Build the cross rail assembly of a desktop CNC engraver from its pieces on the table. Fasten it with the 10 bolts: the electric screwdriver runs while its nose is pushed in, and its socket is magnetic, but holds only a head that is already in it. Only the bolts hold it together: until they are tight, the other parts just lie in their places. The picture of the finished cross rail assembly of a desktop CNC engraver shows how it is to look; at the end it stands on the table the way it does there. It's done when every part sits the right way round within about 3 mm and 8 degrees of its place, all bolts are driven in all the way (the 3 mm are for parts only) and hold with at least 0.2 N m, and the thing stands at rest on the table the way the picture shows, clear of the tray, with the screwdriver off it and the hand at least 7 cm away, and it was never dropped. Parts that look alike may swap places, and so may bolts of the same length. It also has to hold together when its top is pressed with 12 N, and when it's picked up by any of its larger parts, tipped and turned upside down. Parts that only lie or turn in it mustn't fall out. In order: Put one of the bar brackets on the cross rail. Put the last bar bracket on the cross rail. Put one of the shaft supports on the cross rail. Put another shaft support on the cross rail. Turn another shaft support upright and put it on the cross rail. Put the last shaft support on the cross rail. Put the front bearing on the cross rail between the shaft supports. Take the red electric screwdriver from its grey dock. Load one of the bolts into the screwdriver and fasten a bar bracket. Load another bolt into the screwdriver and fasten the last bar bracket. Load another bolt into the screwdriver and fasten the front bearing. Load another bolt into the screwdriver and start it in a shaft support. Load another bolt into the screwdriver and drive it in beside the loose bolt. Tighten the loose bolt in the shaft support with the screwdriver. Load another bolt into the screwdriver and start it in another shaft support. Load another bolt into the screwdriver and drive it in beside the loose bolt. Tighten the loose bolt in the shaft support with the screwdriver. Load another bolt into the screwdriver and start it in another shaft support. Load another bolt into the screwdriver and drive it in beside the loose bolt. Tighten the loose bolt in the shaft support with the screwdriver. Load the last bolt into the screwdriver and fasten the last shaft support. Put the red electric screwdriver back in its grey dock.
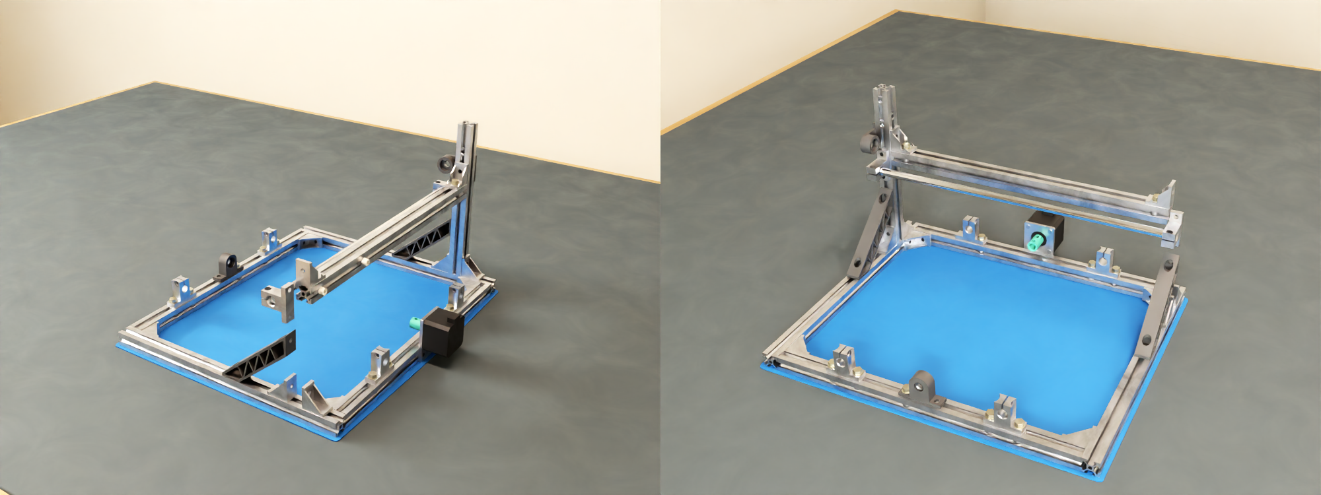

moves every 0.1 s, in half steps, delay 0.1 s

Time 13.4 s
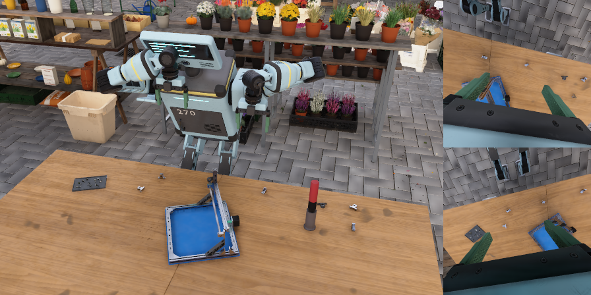C532 R446704664500600500596501473110e378681680 L530722643500600499596499473110e594674685

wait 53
L502500500
L504502499500498500500
L511504498500496500500
L515506497500494502500e509508508
L519508496500494502500
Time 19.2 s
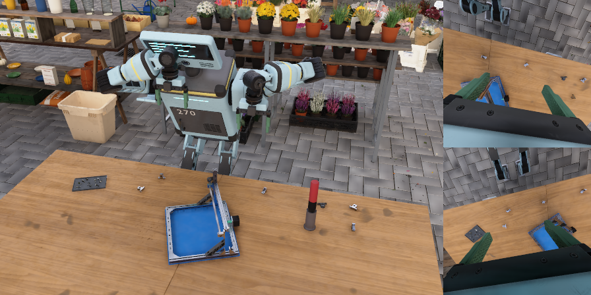C532 R446704664500600500596501473110e378681680 L531723643500600499597500475110e596675686

L521512496500492500500e512514511
L525514497502490500500e514518513
L527516497502490502500e518522514
L531520496502488502500e522526514
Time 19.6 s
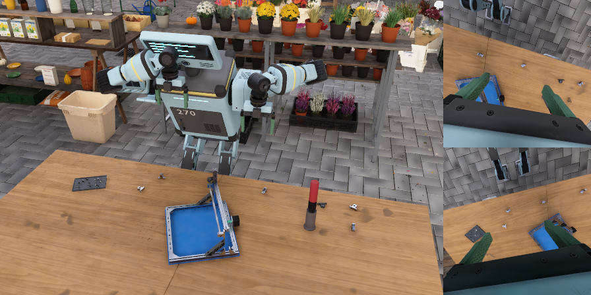C532 R446704664500600500596501473110e378681680 L536725642499600500598501481110e599679688

L531524496502488502500e520530514
L531528498502488502500e520536514
L529530500503488505500e520538512
L527534499503488505500
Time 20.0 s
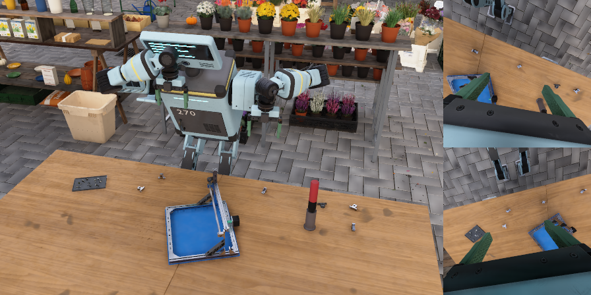C532 R446704664500600500596501473110e378681680 L543731642496600501599504490110e604687691

L522540500506490503500e517544505
L518546502506492503500
L512546500506492503500
L506548501507494504500
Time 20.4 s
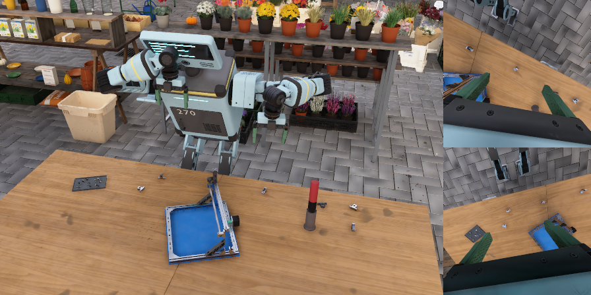C532 R446704664500600500596501473110e378681680 L547741642492600505600508498110e607698692

L500550502507496504500e505548493
L494552501507498504500e503560486
Re500498500 L487552502507502504500
L482550500506504501500
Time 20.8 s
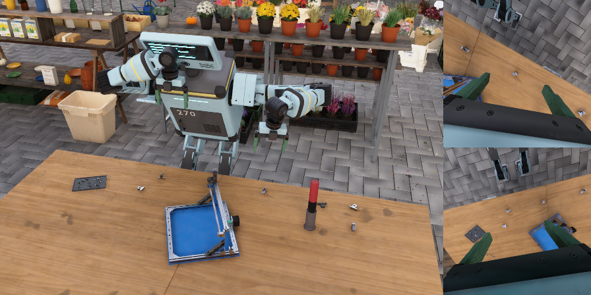C532 R446704664500600501596501473110e378682680 L547751642489599510599511500110e607708689

L473548501504506499500e490562467
Re500504500 L467550502506508499500e485560462
L464544499505510497500e481540460
L457540502503512496500
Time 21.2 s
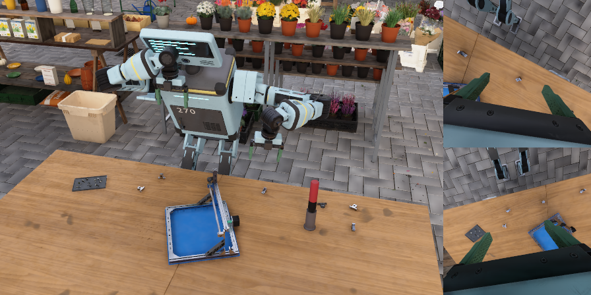C532 R446704664500600501596501473110e378682680 L542762642490598515599510497110e605720682

L453534499501514494500e471528450
L457538500502516492500e469522449
L462530499500516490500e468516453
L463526501498516489500e466512453
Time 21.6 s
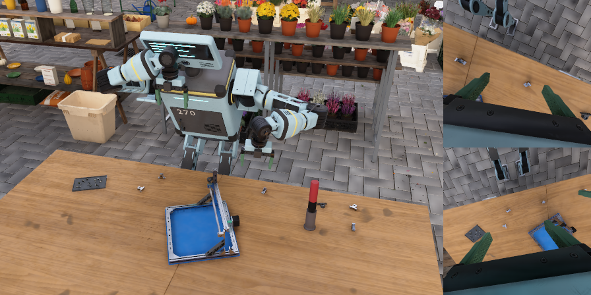C532 R446704664499600501596501473110e378681680 L531770642498599516599505484110e598725671

L465522499496516489500e466504455
L468520498494518487500e464500454
L473514495494516487500e463492458
L476514495493516486500e465490461
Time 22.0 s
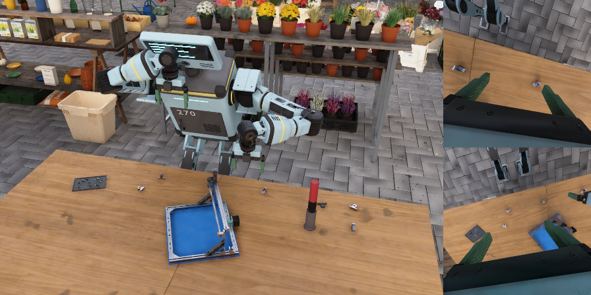C532 R446704664499600500596501473110e378681680 L525774642508599513596496473110e591725661

L481512494493516484500e467488463
L485508493491514484500e466484465
L487504491491512486500e469480470
L491504492491512486500e470480474
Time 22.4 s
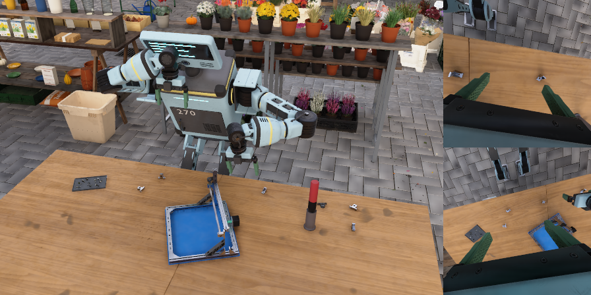C532 R446704664499600500596501473110e378682680 L521776640521598506592483464110e584722654

L494502491491512486500e472478476
L496500491492510488500
L498500491492508488500e479482484
L500498492492506488500
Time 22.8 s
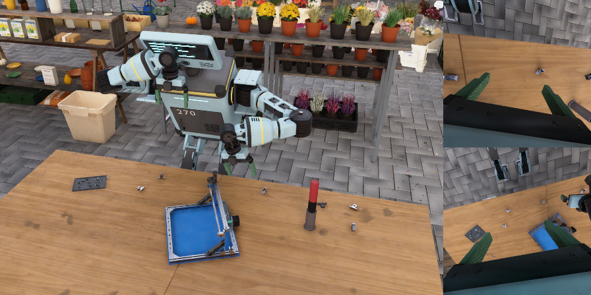C532 R446704664499600501596501473110e378681680 L519776638530595498586472458110e579718649

L500498492494506491500e482480486
L501500494495506493500
L501498494495504495500
L501498496496502497500e493490496
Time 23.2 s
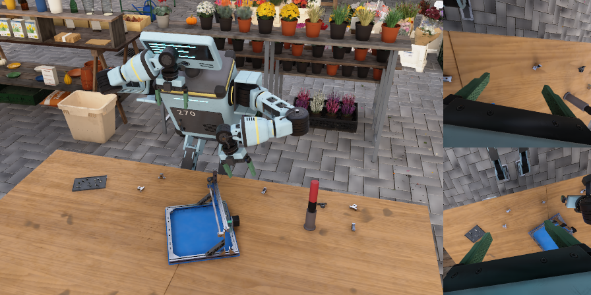C532 R446704664500600501596501473110e378682680 L519776636536593492582464456110e576715647

hold
hold
L500500500
hold
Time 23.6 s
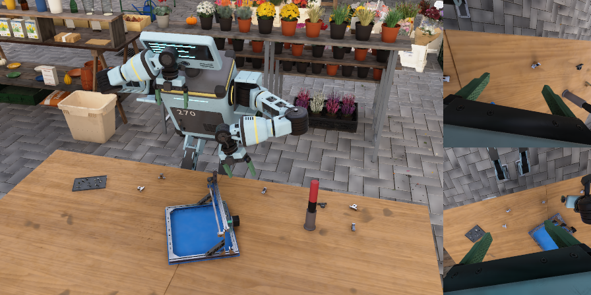C532 R446704664500600500596501473110e378681680 L520776636537592491582463456110e575714647

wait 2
L500500500500500498500
L500510500500500498460
L498534502500500500460
L498550502500500500460
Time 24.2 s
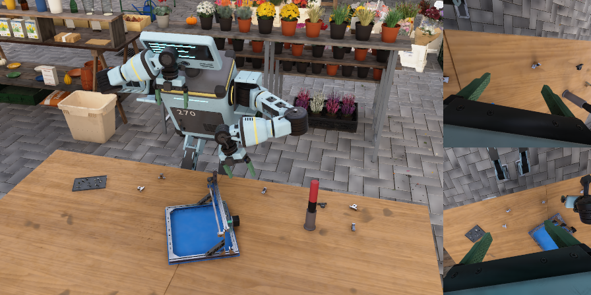C532 R446704664500600500596501473110e378681680 L519779636538592491581462456093e575716646

L500550500500500500460
L500538500500500500460
L500520500500500500464
hold
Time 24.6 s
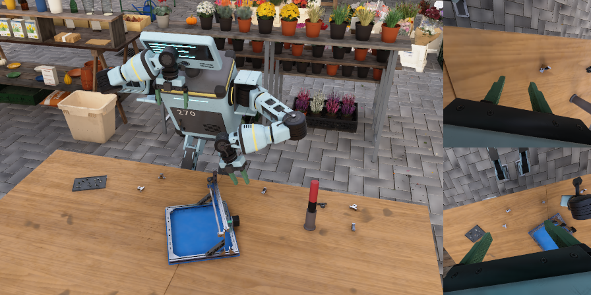C532 R446704664500600500596501473110e378681680 L519787636538592491581462456035e574720646

hold
hold
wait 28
L511494498504502501500
L525486497510506502500
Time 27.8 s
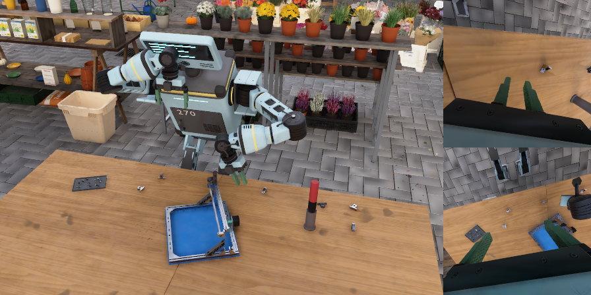C532 R446704664500600500596501473110e378681680 L519787636538592491581462455028e575720647

L546486493524512505500
L565492488539518510500e557484544
L576500486548520514500
L578504485548520516500
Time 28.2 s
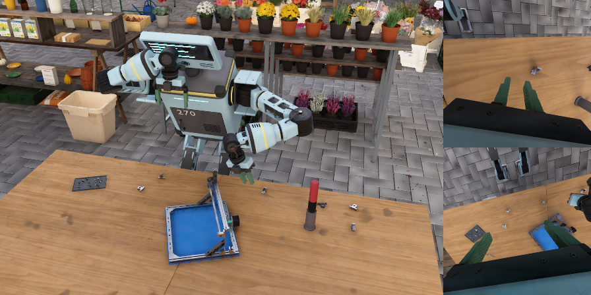C532 R446704664500600500596501473110e378681680 L531785634533594508577478441028e586717655

L564510488538518514500
L542516492521510508500
L521516496508504502500
L508508500502502500500
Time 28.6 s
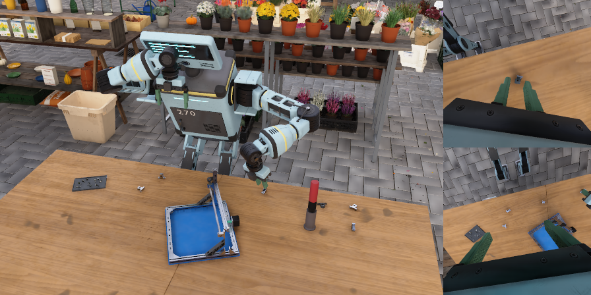C532 R446704664500600500596501473110e378681680 L543788632527593527572499430028e590718660

hold
hold
hold
hold
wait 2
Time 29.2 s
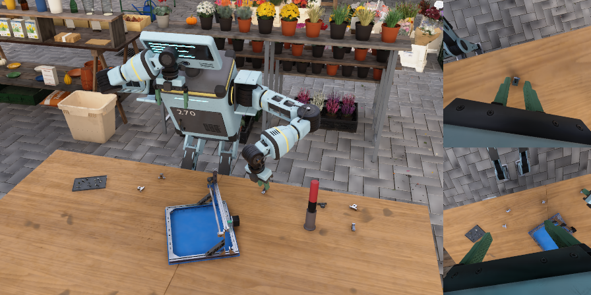C532 R446704664500600500596501473110e378681680 L543788632527593526571499430028e590718660

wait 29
L500504502
L500508502500500498500
L500510502
L500510500
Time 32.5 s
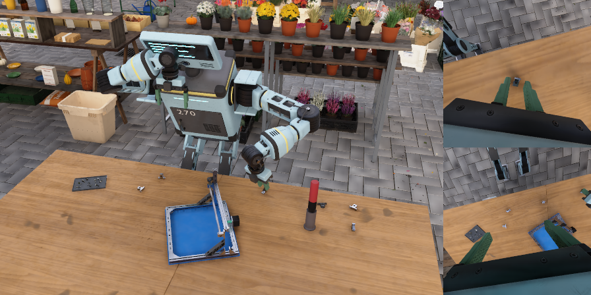C532 R446704664500600500596501473110e378681680 L543789633528592527571499430028e590719659

L500510500
L500510500
L500510500
L500510500
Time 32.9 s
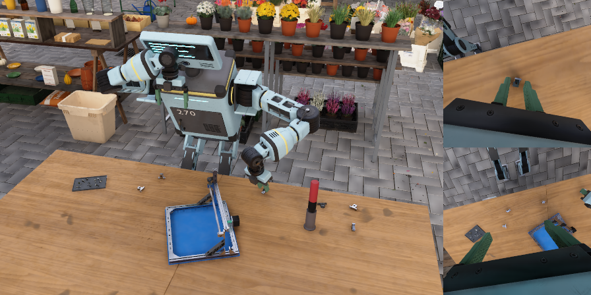C532 R446704664500600500596501473110e378681680 L543791633528592527571499430028e590719659

L500510502
L500510502
L500512500
L500512498
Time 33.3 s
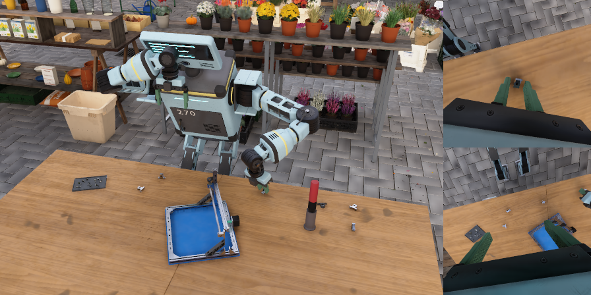C532 R446704664500600500596501473110e378681680 L543794633528592527571499430028e589720659

L500512500
L500510500
L502508500
L500500500
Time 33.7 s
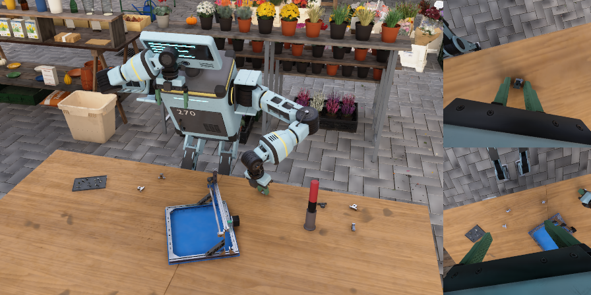C532 R446704664500600500596501473110e378681680 L543795633527592527571499430028e589721659

hold
hold
hold
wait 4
L500498500500500500472
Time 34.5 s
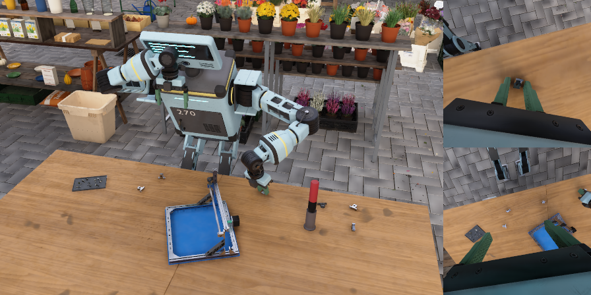C532 R446704664500600500596501473110e378681680 L543795633527592527571499430028e589721659

hold
hold
hold
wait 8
L498494498
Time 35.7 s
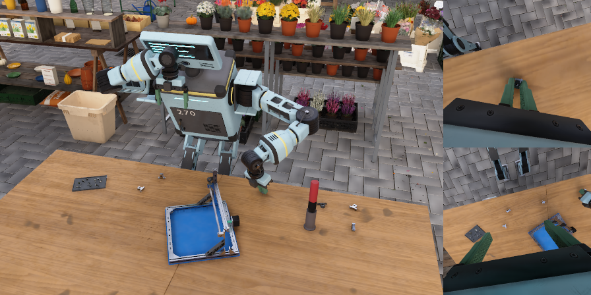C532 R446704664500600500596501473110e378681680 L543795633528592527571499430013e589721659

L495472495
L485450485500494502500
L464438466498482502500
L445438448498470502500
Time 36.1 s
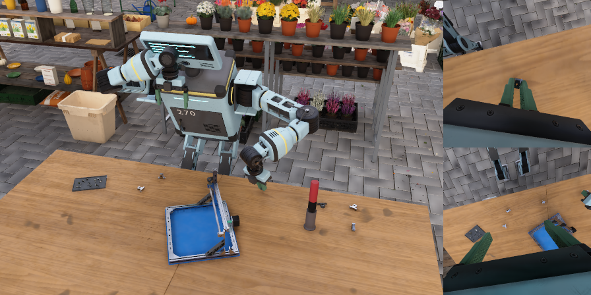C532 R446704664499600500596501473110e378681680 L539786629525593527576499435013e587718657

L437444439498462502500
L433450436498458502500e445482457
L433452436498454502500
L431450437498452502500
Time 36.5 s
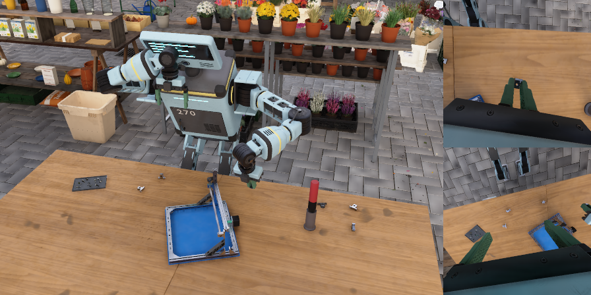C532 R446704664499600500596501473110e378681680 L523773613513594533594499465013e576715647

L429452445500452502500
L423452454500452502500
L415454467502456500500e438478472
L406456481504458501500
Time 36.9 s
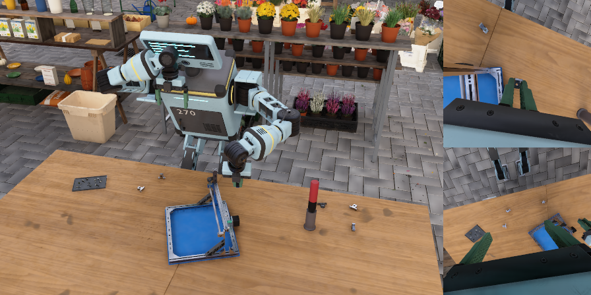C532 R446704664499600500596501473110e378681680 L509764605501593536600500496013e562712640

L407464498504464501500
L419478509502474500500
L449508510502486500500
L476526506
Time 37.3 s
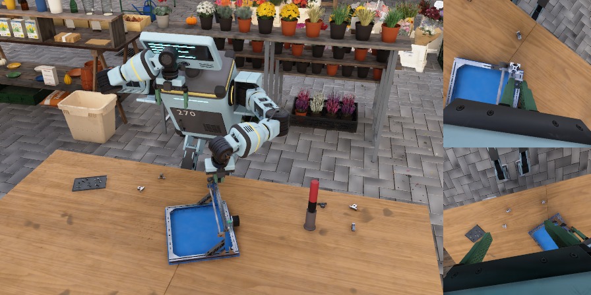C532 R446704664500600500596501473110e378682680 L492760606494593537599500515013e553711636

L492520500
hold
hold
hold
L502500500
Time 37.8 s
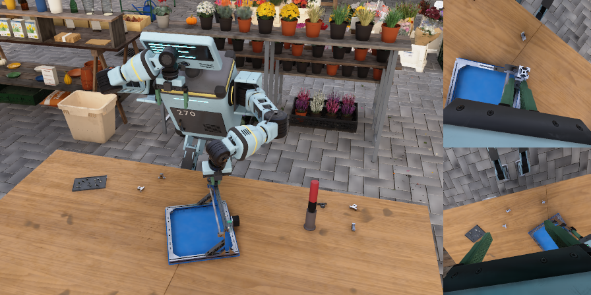C532 R446704664500600500596501473110e378682680 L491762606493592537599501516013e552712636

hold
hold
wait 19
L500504502
L499506504
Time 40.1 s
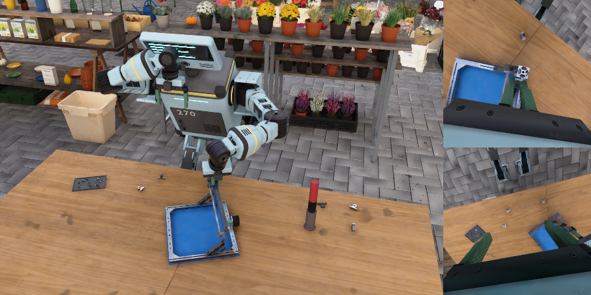C532 R446704664500600500596501473110e378682680 L491763606494592537599501516013e552712636

L501508504
L502508502
L500510500
L498510500
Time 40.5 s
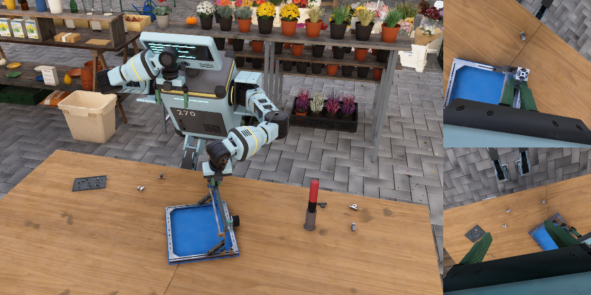C532 R446704664500600500596501473110e378682680 L491764606494592538599501516013e553713636

L500500500
hold
hold
hold
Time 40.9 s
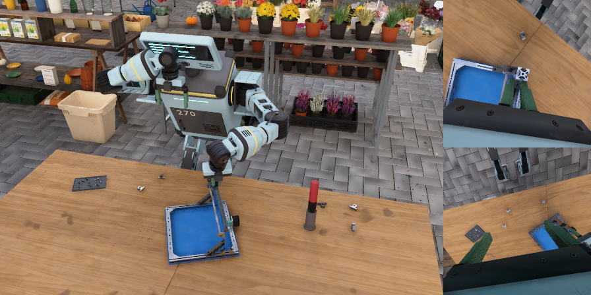C532 R446704664500600500596501473110e378682680 L491764606494592538599501516013e553713636

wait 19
L498498502
hold
L498500502
hold
L500502500
hold
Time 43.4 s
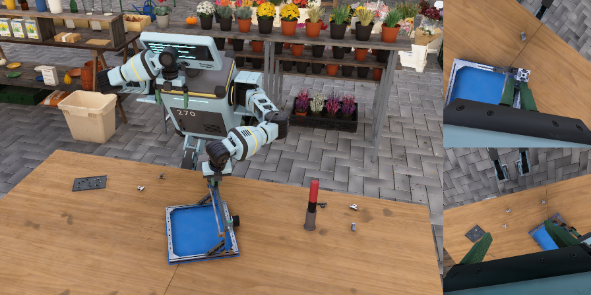C532 R446704664500600500596501473110e378682680 L491764607494592538599501516013e553713636

hold
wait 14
L500500500500500500514
L500500500500500500510
hold
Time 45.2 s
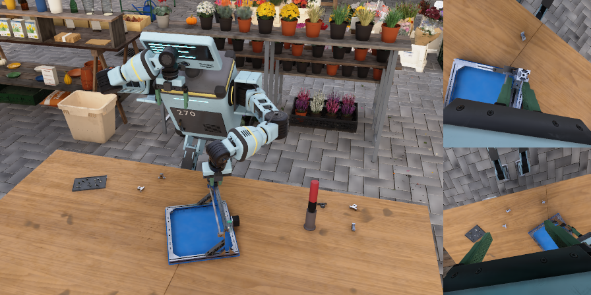C532 R446704664500600500596501473110e378682680 L491764607494592538599501516027e553713636

hold
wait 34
L500490500
L500478500
L500466500
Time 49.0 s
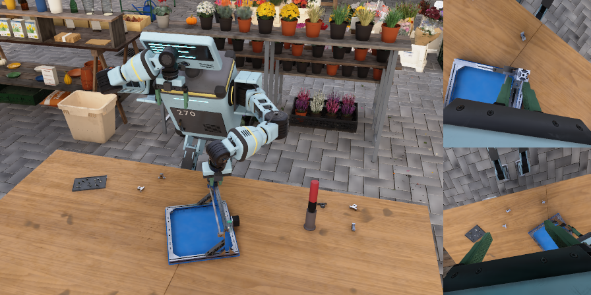C532 R446704664500600500596501473110e378682680 L491762607493592537599501516023e553712636

L506460499
L527462485497506506500
L553470468496512511500
L574480453493516517500
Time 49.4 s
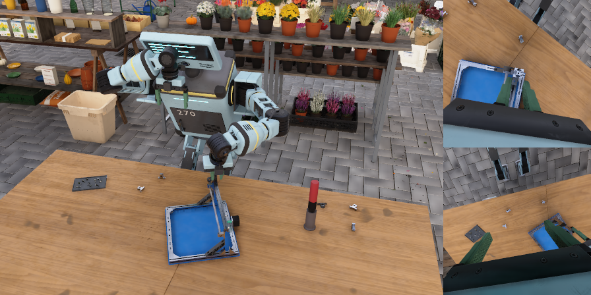C532 R446704664500600500596501473110e378682680 L495755604492593536599503513023e556710637

L584490447492520519500e540498514
Re500500500 L585494443489522522500
L583494443487524524500
L583496449485526524500
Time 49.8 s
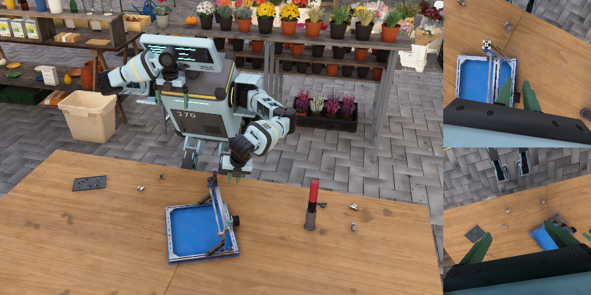C532 R446703664500600500596500473110e378681680 L513752593483593532598519497023e564708641

L578518464485528524504
L530524502483530525500
L475538546481530525500
L441540570479530524500
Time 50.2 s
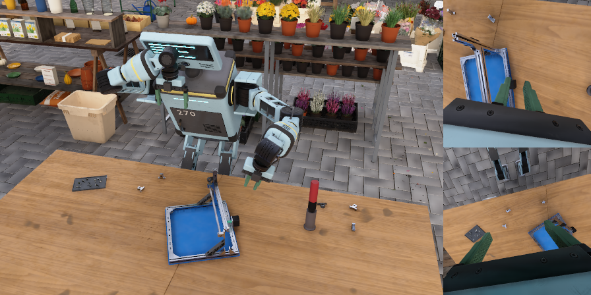C532 R446704664499600501596501473110e378682680 L523756590472593526590534473027e574714646

L435536573479530526500
L434534568479530526500
L434534568477528524500
L433534570475528524500
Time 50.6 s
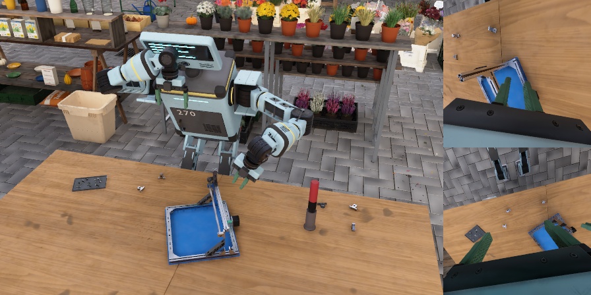C532 R446704664500600500596501473110e378682680 L509764605460590518574543448027e583719653

L435532573475528524500
L436534575475526522500e520514520
L436534575474524519500
L433532572474524517500
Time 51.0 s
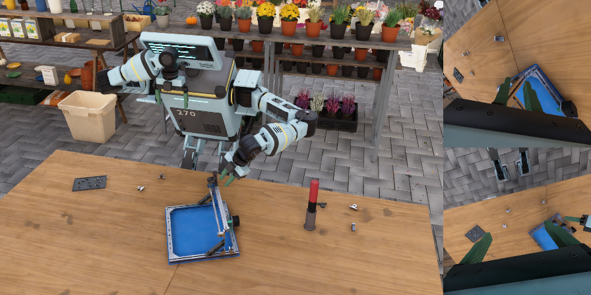C532 R446704664500600501596501473110e378682680 L494772622448585508552539424027e588723658

L431530572476522518500
L433530572477520516500
L435528573477518514500
L437528569482516511500e477522483
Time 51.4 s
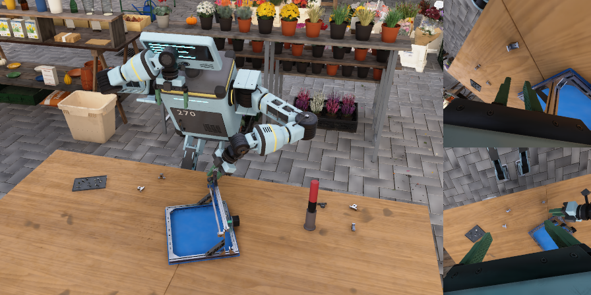C532 R446704664500600500596501473110e378682680 L480778635441580503537530412027e586728657

L445530561486512509500
L461530543491508506500
L477526524493504503500
L490516510
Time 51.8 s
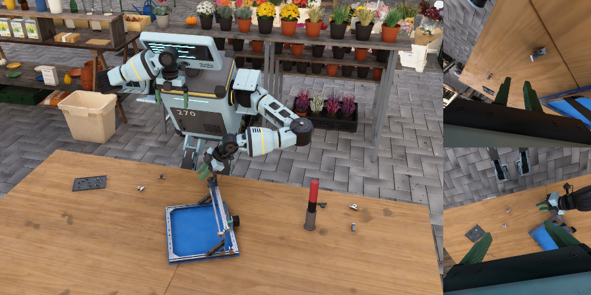C532 R446704664499600500596501473110e378682680 L470784647436577500528523407027e581734654

hold
hold
hold
hold
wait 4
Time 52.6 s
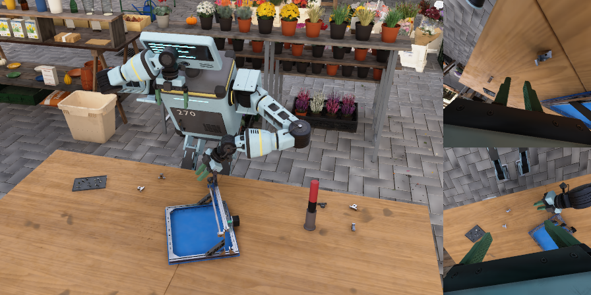C532 R446704664500600500596501473110e378682680 L469785647436577500528523407027e581734654

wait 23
L506494499498510500500
L516486499496522501500
L525488499491536502500
L527494499489552504500
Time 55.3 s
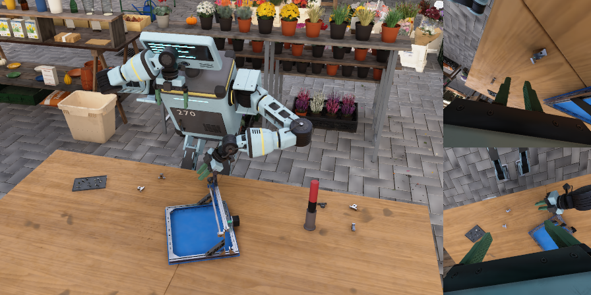C532 R446704664500600500596501473110e378682680 L473783647436577509508518402027e583732655

L527498499489560506500
L527500499488562510500
L529502500487564514500
L531506498486566518500e498506500
